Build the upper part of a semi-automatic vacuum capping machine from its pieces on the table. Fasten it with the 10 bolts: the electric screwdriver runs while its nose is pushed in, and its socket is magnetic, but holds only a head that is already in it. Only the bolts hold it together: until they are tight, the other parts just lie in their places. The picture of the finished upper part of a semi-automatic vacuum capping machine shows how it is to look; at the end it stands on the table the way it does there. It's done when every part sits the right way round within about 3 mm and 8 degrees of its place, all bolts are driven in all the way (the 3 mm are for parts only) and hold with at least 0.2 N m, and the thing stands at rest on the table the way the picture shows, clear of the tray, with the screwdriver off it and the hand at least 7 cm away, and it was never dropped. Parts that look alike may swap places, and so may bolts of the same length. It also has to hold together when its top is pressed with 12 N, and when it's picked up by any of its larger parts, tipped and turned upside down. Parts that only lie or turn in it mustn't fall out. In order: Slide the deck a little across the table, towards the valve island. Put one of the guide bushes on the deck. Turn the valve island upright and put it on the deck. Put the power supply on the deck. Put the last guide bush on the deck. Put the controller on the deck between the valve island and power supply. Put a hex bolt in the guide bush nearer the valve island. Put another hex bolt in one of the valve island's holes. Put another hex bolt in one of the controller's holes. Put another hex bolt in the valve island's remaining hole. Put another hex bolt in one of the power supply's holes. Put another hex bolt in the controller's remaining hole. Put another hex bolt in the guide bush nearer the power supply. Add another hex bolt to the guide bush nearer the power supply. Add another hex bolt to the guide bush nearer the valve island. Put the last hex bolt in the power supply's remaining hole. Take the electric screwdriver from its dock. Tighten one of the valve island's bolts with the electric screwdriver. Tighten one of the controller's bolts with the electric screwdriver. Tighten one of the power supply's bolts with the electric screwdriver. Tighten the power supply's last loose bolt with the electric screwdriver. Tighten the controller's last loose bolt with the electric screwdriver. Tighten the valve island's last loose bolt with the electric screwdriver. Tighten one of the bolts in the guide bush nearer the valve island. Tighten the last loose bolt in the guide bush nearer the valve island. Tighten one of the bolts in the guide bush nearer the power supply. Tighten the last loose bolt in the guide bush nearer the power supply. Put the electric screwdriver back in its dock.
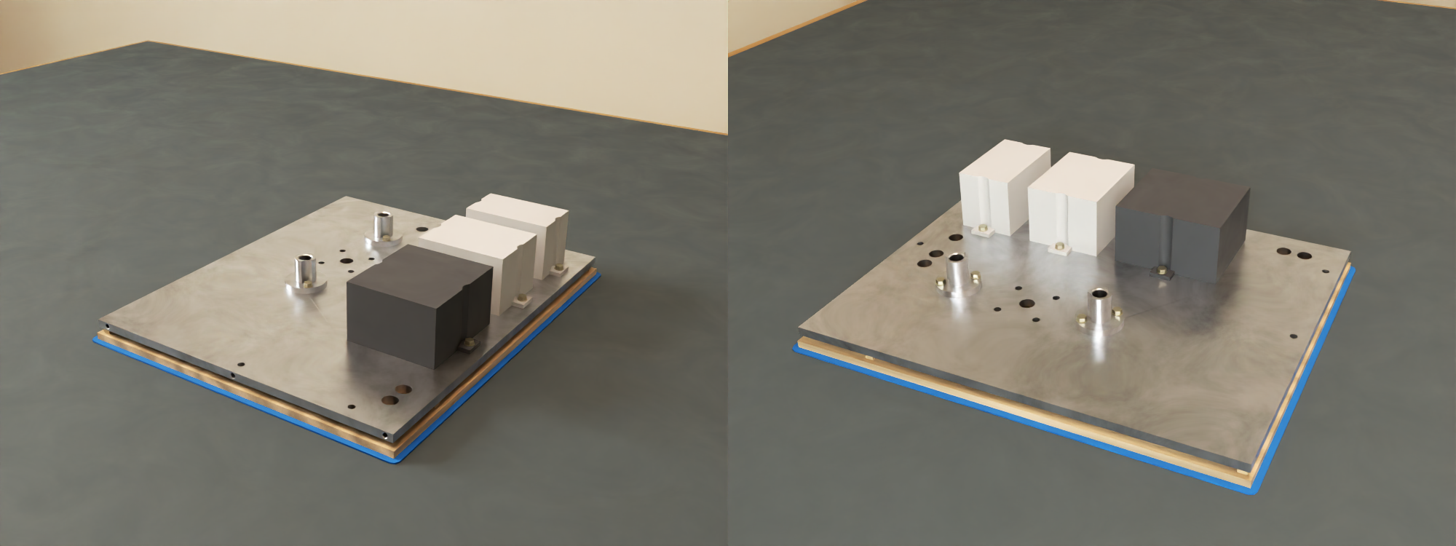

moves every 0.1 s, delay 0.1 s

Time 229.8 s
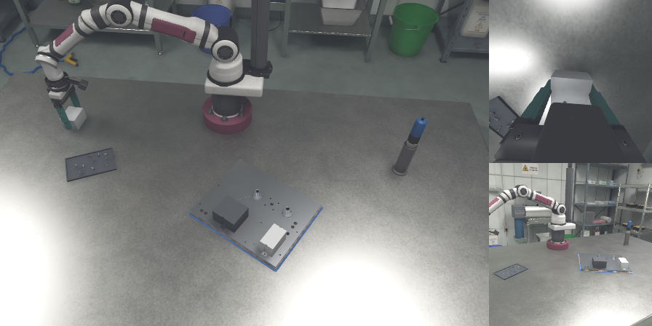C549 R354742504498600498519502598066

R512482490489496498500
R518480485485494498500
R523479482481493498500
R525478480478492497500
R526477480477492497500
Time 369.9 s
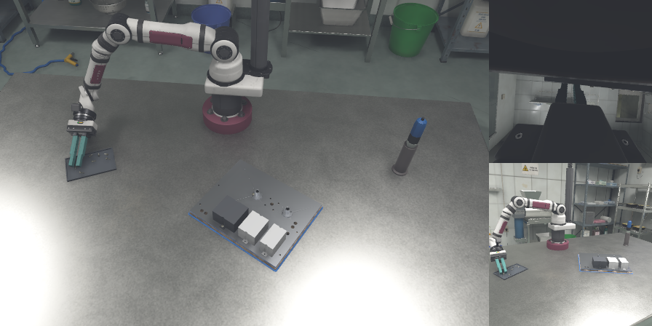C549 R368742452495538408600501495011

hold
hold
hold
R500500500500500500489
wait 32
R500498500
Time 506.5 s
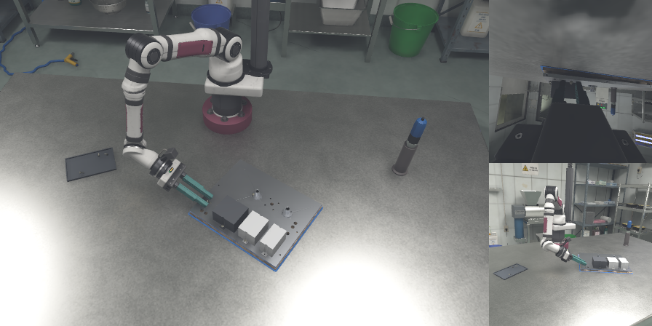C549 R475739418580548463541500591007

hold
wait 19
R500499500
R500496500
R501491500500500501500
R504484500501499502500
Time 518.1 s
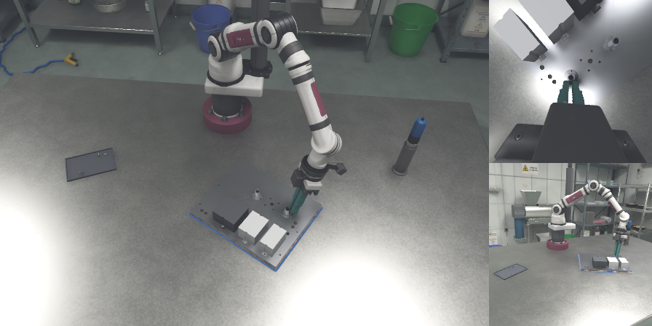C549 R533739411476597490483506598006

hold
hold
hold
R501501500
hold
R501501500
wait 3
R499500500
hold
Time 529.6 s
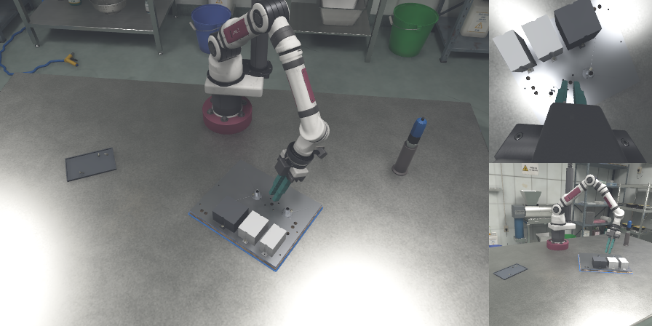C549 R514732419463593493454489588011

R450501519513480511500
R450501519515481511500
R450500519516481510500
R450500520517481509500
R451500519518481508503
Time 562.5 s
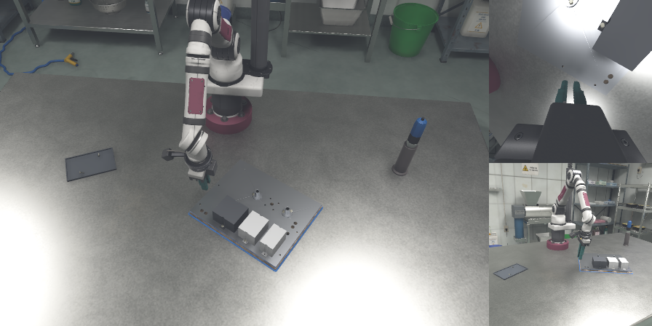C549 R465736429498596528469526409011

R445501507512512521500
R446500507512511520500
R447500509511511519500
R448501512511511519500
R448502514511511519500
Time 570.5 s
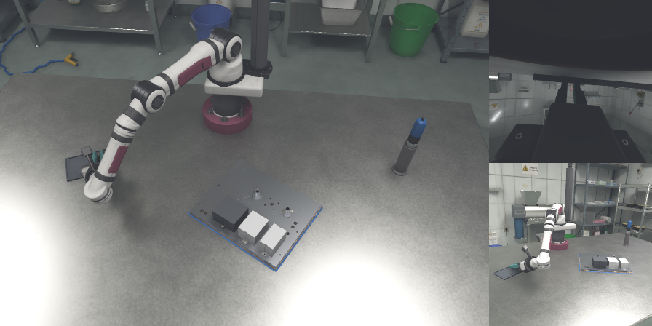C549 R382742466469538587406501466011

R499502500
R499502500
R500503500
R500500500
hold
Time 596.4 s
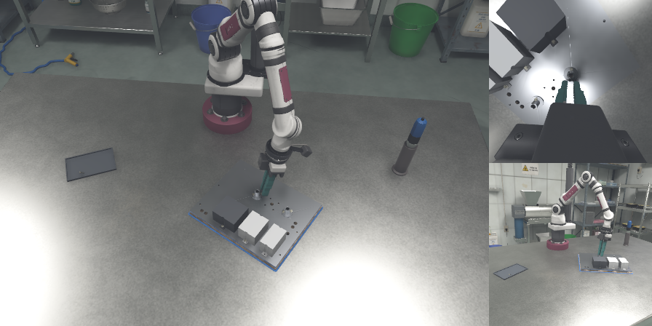C549 R514737426481598495484502599011

R492488502
R484494503500501500500
R477499504500502500500
R468500506501502499500
R461500508501502499500
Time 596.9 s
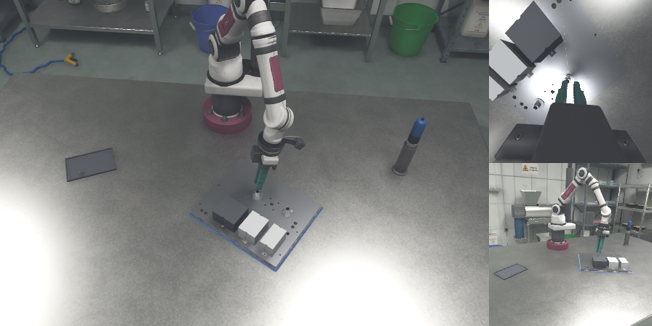C549 R505733428483598495486502599011

R456500508500502499500
R452500508500502499500
R449501508500503499500
R448502508500503499500
R448502508501503500500
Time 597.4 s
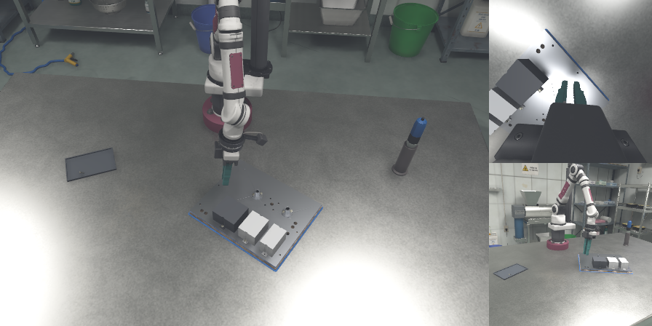C549 R477733432488599496491503600011

R448501508501503500500
R448501508500502500500
R449500507500502500503
R448500507500503500500
R448501508501503500500
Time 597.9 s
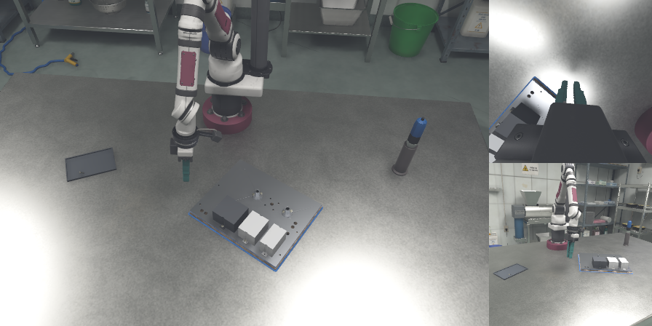C549 R452734436490599497495502600013

R448501508501502500496
R448501508500502500500
R448501508500503500500
R447501508501503500500
R448500508501503500500
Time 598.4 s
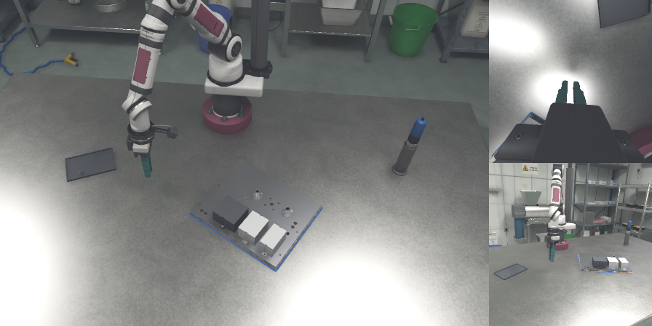C549 R420734441494600498501502600010

R449500509500502499500
R449501509500502499500
R448502509501503500500
R447502508501503500500
R447502507500502500500
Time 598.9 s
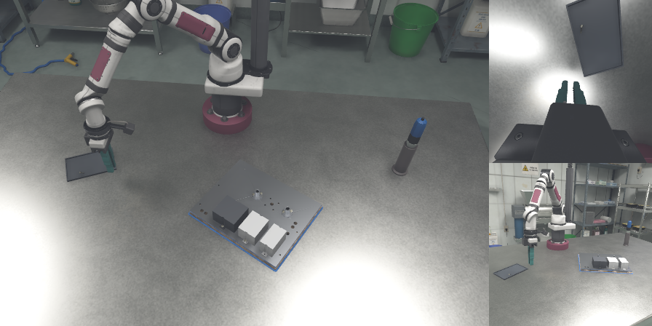C549 R392735445498600499506501600010

R451505507500502500500
R458508506500502500500
R468510505500502500500
R479512503
R489512501
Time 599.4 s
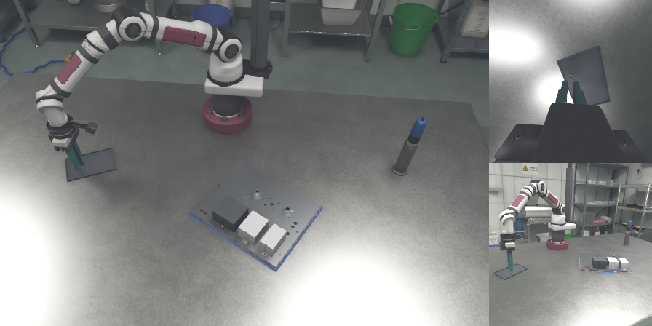C549 R374738448500600500509500600010

R496509500
R499505500
hold
hold
hold
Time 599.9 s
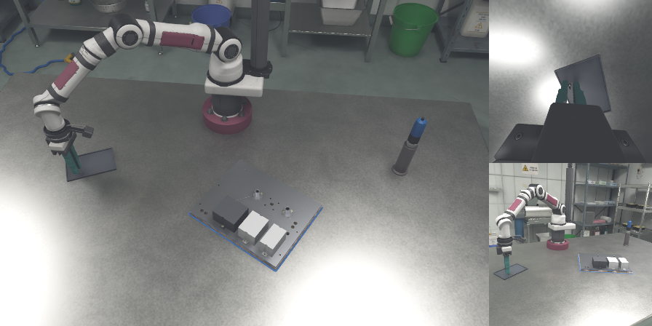C549 R372742448499600499509501600010

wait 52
R500502500500502500500
R501505500500505500500
R501506500500505500500
R500506500
R500505500
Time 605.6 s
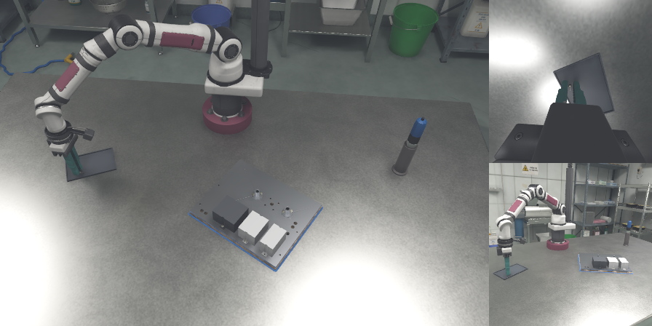C549 R372744448499600500514501599010

R500504500
hold
R500502500
hold
R500500500
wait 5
R500500500500500500490
hold
hold
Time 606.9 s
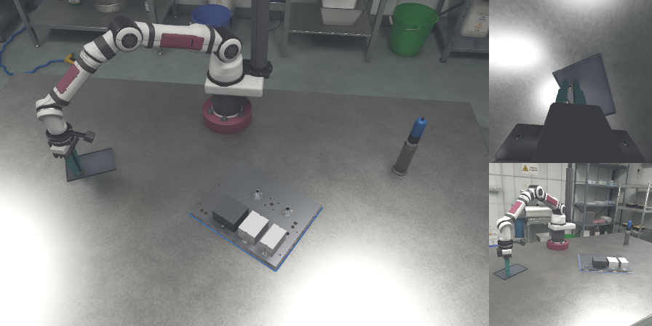C549 R372745448499600500514501599010

hold
hold
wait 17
R500498500
R500494500
R501490500
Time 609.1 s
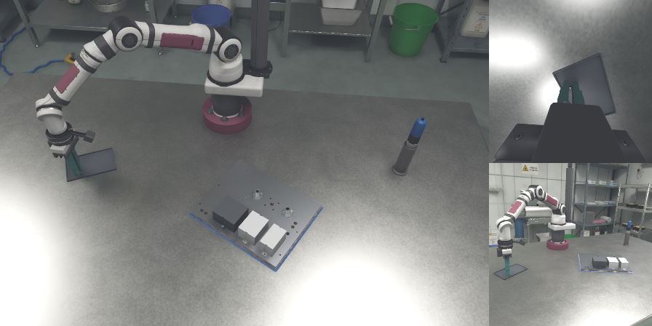C549 R372744448499600499514501599006

R504486500500497500500
R508485499500493500500
R513488498500488499500
R520492497501482499500
R528497496501475500500
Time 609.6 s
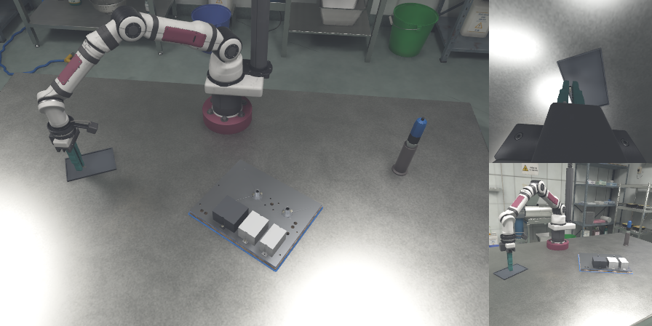C549 R378737448499600499496501600006

R535500496500469500500
R540500495500465499500
R543500494501462499500
R545501494501460499500
R546502494500459498500
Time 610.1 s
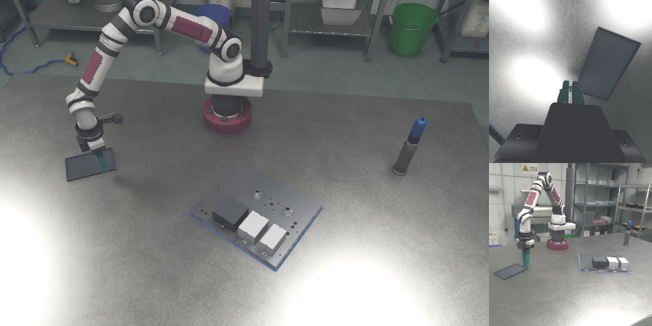C549 R399737445498600499434499576006

R546501494500459498500
R546500494501459499500
R547500493501459499500
R547501493500459499500
R546501493500459499500
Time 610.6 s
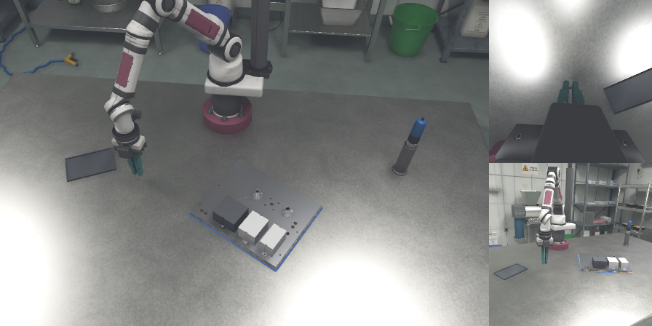C549 R424738442499600499400499508006

R546501493500458499500
R545500494500459498500
R545500494500459498500
R546501494500459499500
R546500494500458499500
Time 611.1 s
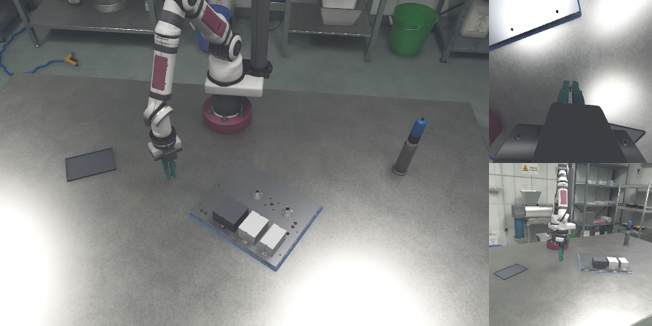C549 R449738438499600500424499435006

R546500495500459498500
R546501495500460498500
R544501495500460498500
R541501495500462498500
R538500496500467499500
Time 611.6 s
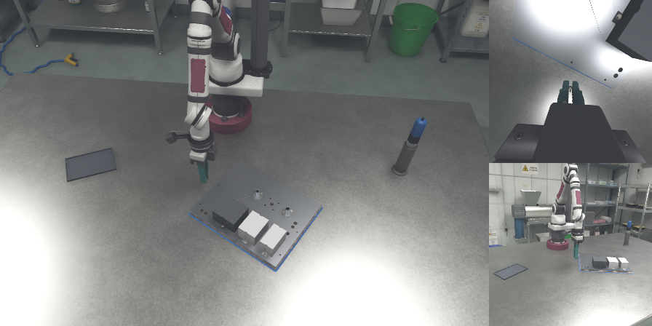C549 R473738435500600500490500401006

R533500496500472499500
R525503497500478498500
R517506498500485498500
R510507498500492499500
R505506499500496500500
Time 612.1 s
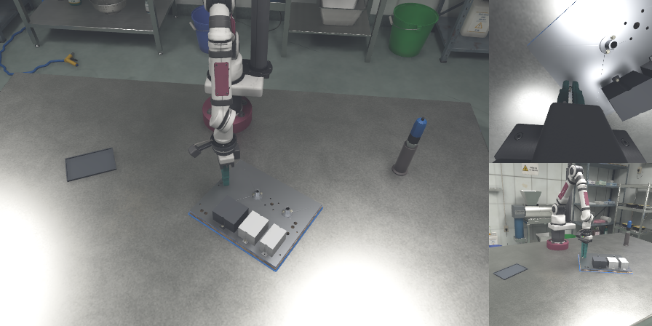C549 R485740434500600501526500403006

R502504499
R500503499500500500514
R499501500500500500513
hold
R500500500
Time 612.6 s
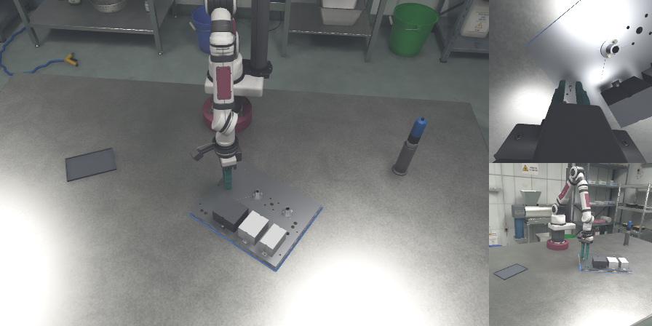C549 R486741434500600500527500404019

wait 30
R500499500
R500497500
R500494501502500501500
R501490502506499504500
R501488503510499507500
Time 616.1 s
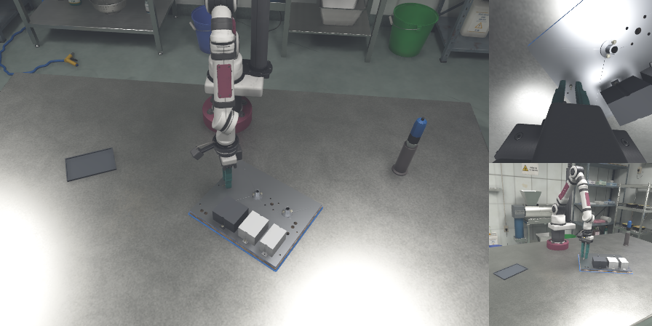C549 R486739434498600504528505404019

R500487504513498512500
R500487505514498516500
R499488505512498519500
R498490504509497522500
R498493503505496524500
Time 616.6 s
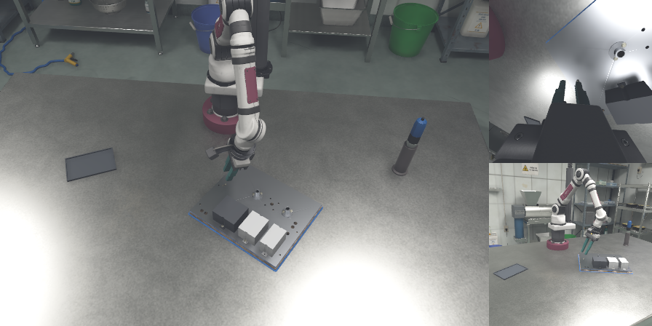C549 R486732437467591524525534409019

R498496501501495524500
R498498500497494523500
R498500499493493522500
R499501498490492521500
R499503498488491519500
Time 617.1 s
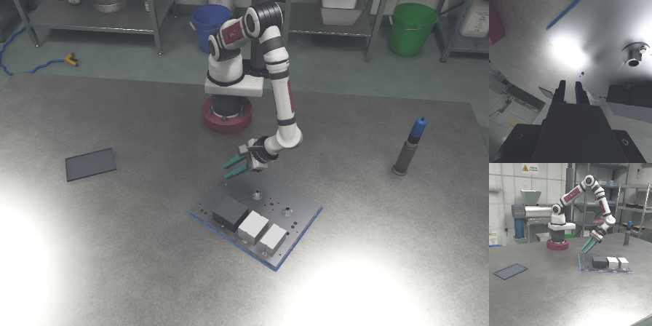C549 R485731436426567508520533408019

R500505497486490517500
R501507496483489515500
R501508497482488512500
R502509497482488509500
R502509497484490507500
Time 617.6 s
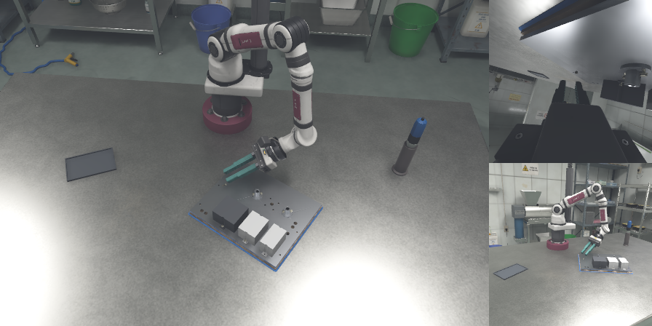C549 R485734435415547476533512406019

R502507497488492504500
R502505499492494502500
R501503500495497501500
hold
hold
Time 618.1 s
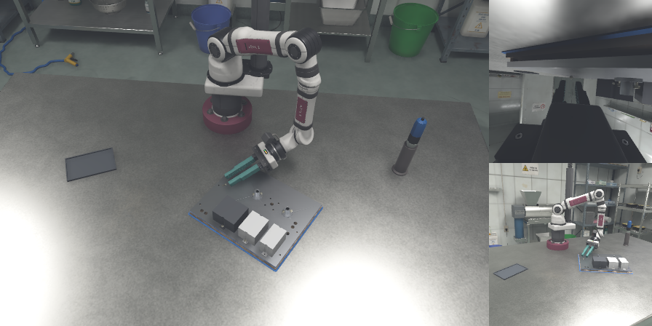C549 R486737434416538462541500409019

hold
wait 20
R498501499
R496502498500502500500
R496502498500503500500
R496502498500503500500
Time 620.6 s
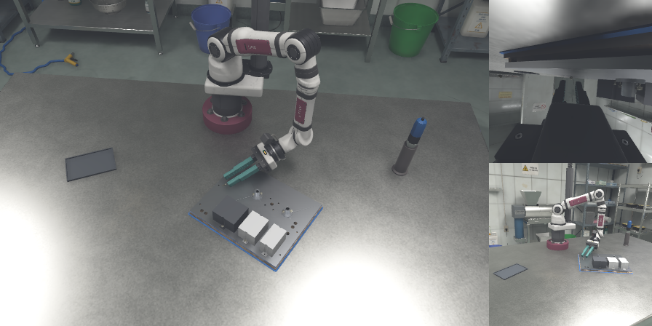C549 R485737433415538464539500408019

R496502498
R496503498
R497503499
R499503500
R500503500
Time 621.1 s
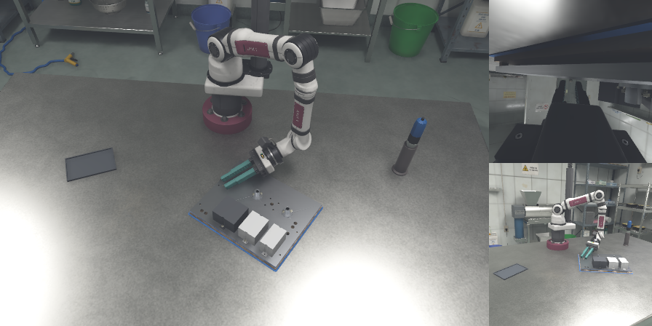C549 R483739433414538466537500407019

R500502500
R500502500
R500502499
R500500500
R500500500
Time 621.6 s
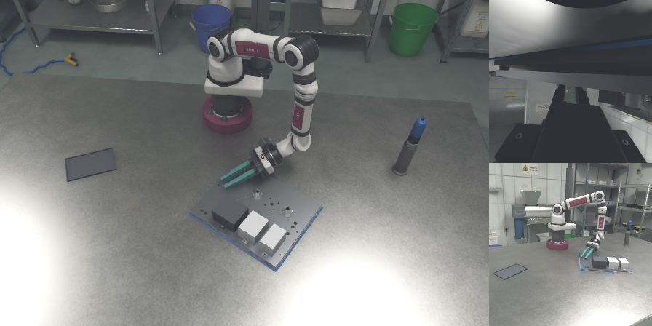C549 R483739433414538466537500407019

hold
hold
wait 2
R500500500500500500481
R500500499
hold
